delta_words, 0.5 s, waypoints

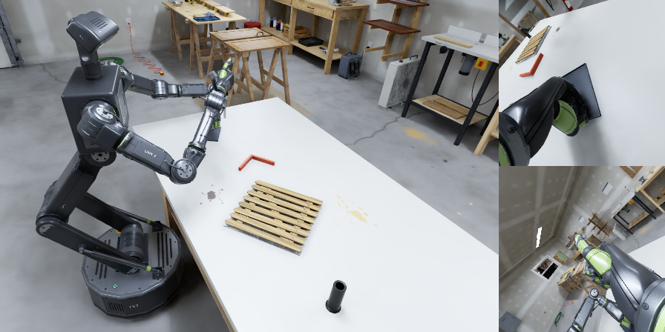R -117 501 1375, -48 -11 87, 87 -15 47, 0, tips 66 95 79, 22 35 64, 6 32 58, -11 29 52, -27 35 68. L -186 945 1626, -4 100 -1, -12 1 99, 0, tips 18 -40 105, 19 -53 107, 6 -44 73, -10 -40 65, -21 -39 59. Base. Camera 942, 2 59 81, 100 -4 0

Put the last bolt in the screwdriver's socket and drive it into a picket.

R away 1 tipaway 0 open 1t499501500i500502497m500504498r500502497l500501498 L left 1 up 5 tipaway 0t500499499i500503500m500500494r500500495l501499496 B500500500
